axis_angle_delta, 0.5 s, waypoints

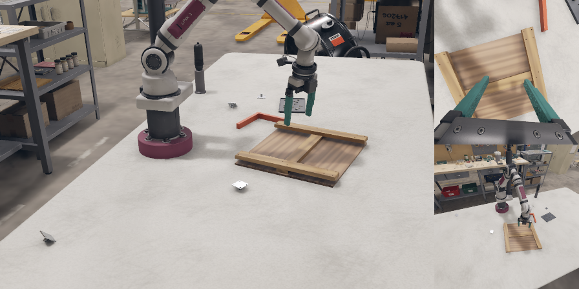R 401 87 867, -10 15 -98, 57 82 7, 79. Camera 624 -1317 1419, -30 86 -41, 95 31 -4

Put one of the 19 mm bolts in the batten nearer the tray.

position: -2.6 20.0 -1.0; rotation: 0.36 0.31 -0.88 27.8
